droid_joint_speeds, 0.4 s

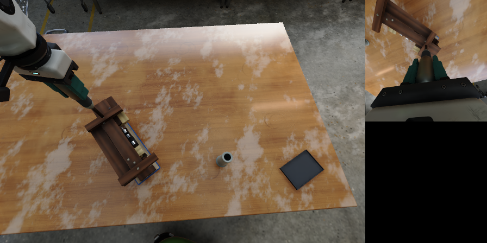R joints -95 82 83 58 -79 -92 26, 616 548 341, 1 0 -100, -20 98 0, 35. Torso joints 571. Base. Head 20 68. Camera 495 215 707, 35 13 -93, 34 -94 0

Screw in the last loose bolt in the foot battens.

[0.00, 0.00, 0.00, -0.01, 0.00, 0.00, 0.01, 0.99, 0.000, 0.000, 0.000, 0.000, 0.00, 0.00]
